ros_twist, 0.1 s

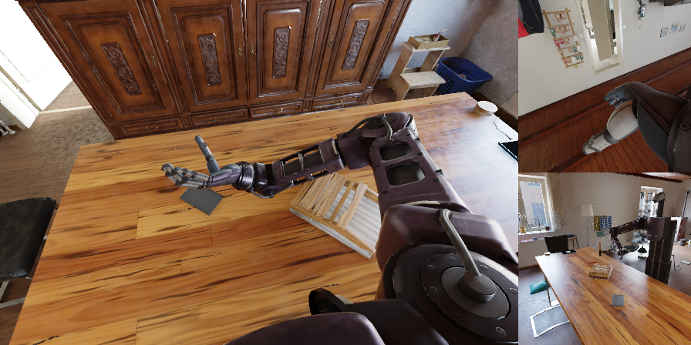R 459 -18 439, 64 43 64, -56 83 -1, 80, tips 13 -7 104, 18 86 105, 4 86 105, -10 86 102, -23 84 88. Base. Head -24 53. Camera 119 -33 784, 55 -24 -80, -41 -91 0

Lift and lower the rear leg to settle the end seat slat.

twist: {linear: {x: 0.100, y: -0.087, z: 0.006}, angular: {x: 0.59, y: -0.01, z: -1.52}}
gripper: {position: 0.080}
thumb: {thumb_x: 0.000, thumb_y: 0.000, thumb_z: 0.000}
index: {index_x: 0.000, index_y: 0.000, index_z: 0.000}
middle: {middle_x: 0.000, middle_y: 0.000, middle_z: 0.000}
ring: {ring_x: 0.000, ring_y: 0.000, ring_z: 0.000}
little: {little_x: 0.000, little_y: 0.000, little_z: 0.000}
cmd_vel: {linear: {x: 0.000, y: 0.000}, angular: {z: 0.00}}
head: {pan: 0.00, tilt: 0.00}
